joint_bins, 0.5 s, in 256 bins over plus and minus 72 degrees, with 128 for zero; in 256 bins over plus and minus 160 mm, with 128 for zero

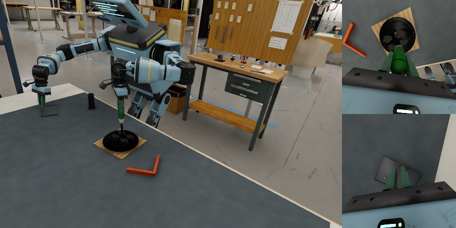R joints 94 42 -81 81 71 -73 28, 602 -283 815, 17 4 -98, 19 -98 0, 12. L joints 115 58 -88 108 91 -93 20, 476 306 966, -1 1 -100, -51 -86 0, 33. Torso joints 424. Base. Camera 1126 1044 1466, -74 -49 -47, -59 80 10

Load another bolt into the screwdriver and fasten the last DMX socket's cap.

128 128 128 128 128 128 128 27 128 128 128 128 128 128 128 0 128 128 128 128
